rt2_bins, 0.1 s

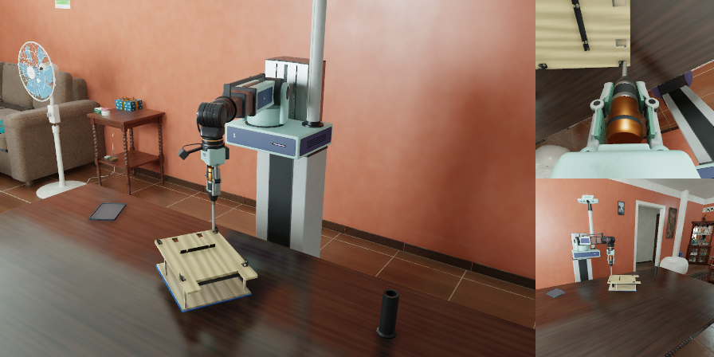R 622 202 229, 0 0 -100, -48 -87 0, 34. Base. Camera 1729 1131 792, -78 -52 -35, -56 83 3

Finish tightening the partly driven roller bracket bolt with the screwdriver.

0 128 128 127 128 128 128 255 128 128 128
